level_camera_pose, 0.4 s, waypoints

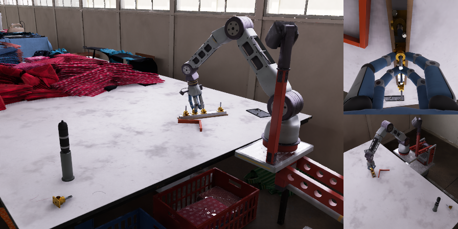R 163 574 1783, 21 97 9, -37 0 93, 16, tips 18 -16 146, 18 16 146, -18 5 146, -18 -6 146. Base. Camera 635, 1 33 94, 100 -2 0
R541644696521597509463500593016t500500500i500500500m500500500r500500500 B500500500

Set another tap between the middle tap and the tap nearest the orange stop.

R541644696521597508463500593001t500509496i500487495m500487494r500512494
